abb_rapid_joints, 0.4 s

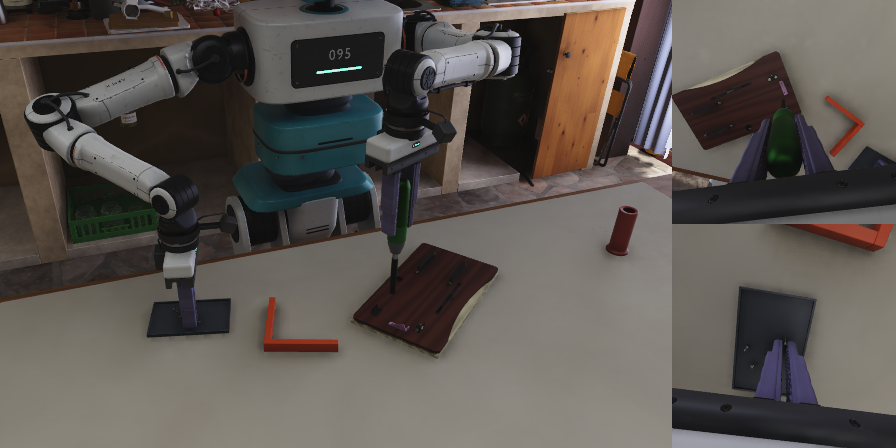R joints 20 77 -38 117 -109 80 -37, 342 -387 16, 0 0 -100, 95 -30 0, 6. L joints 99 -1 -87 65 -83 97 86, 494 -48 228, 0 0 -100, 34 -94 0, 32. Torso joints 337. Base. Camera 1269 -531 774, -77 37 -52, 42 91 2
T_ROB_R: MoveAbsJ [19.8,77.3,-38.0,117.4,-108.9,80.2,-37.2], vmax, fine, tool0;
T_ROB_R: g_MoveTo 6.2;
T_ROB_L: MoveAbsJ [99.0,-0.8,-86.9,64.9,-83.1,96.5,86.3], vmax, fine, tool0;
T_ROB_L: g_MoveTo 32.3;
Set_torso [337.2];
Set_base [0.0,0.0,0.0];

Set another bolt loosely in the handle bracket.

T_ROB_R: MoveAbsJ [19.8,77.2,-38.1,117.4,-109.0,80.2,-37.1], vmax, fine, tool0;
T_ROB_R: g_MoveTo 10.2;
T_ROB_L: MoveAbsJ [99.1,-0.8,-86.8,64.9,-83.0,96.6,86.4], vmax, fine, tool0;
T_ROB_L: g_MoveTo 0.3;
Set_base [0.0,0.1,0.0];
